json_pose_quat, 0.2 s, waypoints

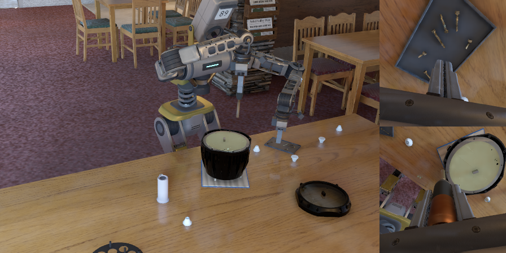R 404 -99 353, -1 0 -100, 69 -73 0, 31. L 413 175 33, -2 -3 -100, 65 -76 1, 2. Base. Camera 1605 -1303 991, -71 56 -44, 61 79 2
{"right": {"position": [0.404, -0.099, 0.353], "rotation": [0.002, -0.929, -0.369, 0.002], "gripper": 0.031}, "left": {"position": [0.413, 0.175, 0.033], "rotation": [0.011, 0.939, 0.343, -0.013], "gripper": 0.002}, "base": [0.000, 0.000, 0.000]}

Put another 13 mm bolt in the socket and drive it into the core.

{"right": {"position": [0.423, -0.067, 0.374], "rotation": [0.000, -0.931, -0.365, 0.002], "gripper": 0.000}, "left": {"position": [0.416, 0.155, 0.057], "rotation": [0.061, 0.923, 0.373, -0.064], "gripper": 0.000}, "base": [0.000, 0.000, 0.001]}
